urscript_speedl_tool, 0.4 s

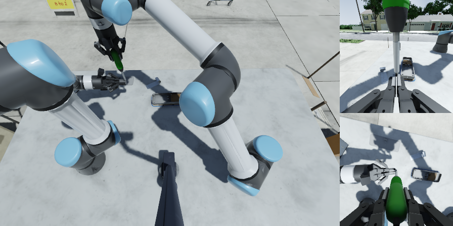R -253 499 560, 1 100 -1, 98 0 22, 31. L -275 682 555, 95 24 21, 21 0 -98, 2. Camera 845, 0 89 46, 100 0 0

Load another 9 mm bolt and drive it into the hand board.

speedl(in_tool([0.001, 0.003, 0.007, 0.00, 0.00, 0.00]), a=5) # right
rq_move(191) # right
speedl(in_tool([0.000, 0.000, 0.000, 0.00, 0.00, 0.00]), a=5) # left
rq_move(255) # left
